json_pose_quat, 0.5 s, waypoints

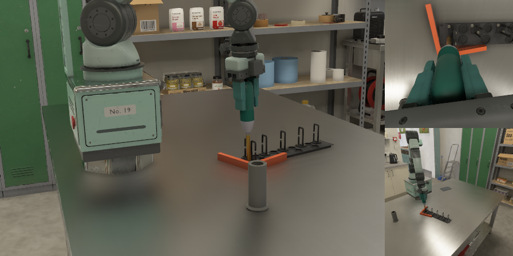R 314 -159 166, 6 3 -100, 92 39 6, 36. Camera -203 -1332 449, 29 92 -26, 95 -31 -3
{"arm": {"position": [0.314, -0.159, 0.166], "rotation": [0.015, 0.553, 0.832, 0.027], "gripper": 0.036}}

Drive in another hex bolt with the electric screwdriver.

{"arm": {"position": [0.313, -0.160, 0.162], "rotation": [0.011, 0.555, 0.831, 0.016], "gripper": 0.026}}
